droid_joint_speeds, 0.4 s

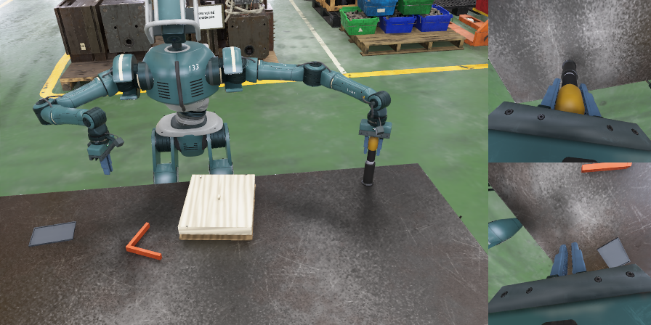R joints 68 61 -64 117 -96 100 -21, 399 -267 188, 0 0 -100, 96 -28 0, 10. L joints 70 82 -73 48 -89 85 -59, 353 716 151, 2 -1 -100, -42 -91 0, 36. Torso joints 381. Base. Camera 1710 159 1035, -84 4 -55, 8 100 -4

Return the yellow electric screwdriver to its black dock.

[0.00, 0.00, 0.00, 0.00, 0.00, 0.00, 0.00, 0.91, -0.01, 0.00, 0.00, -0.01, 0.00, 0.00, 0.00, 0.40, 0.000, 0.000, 0.000, 0.000]
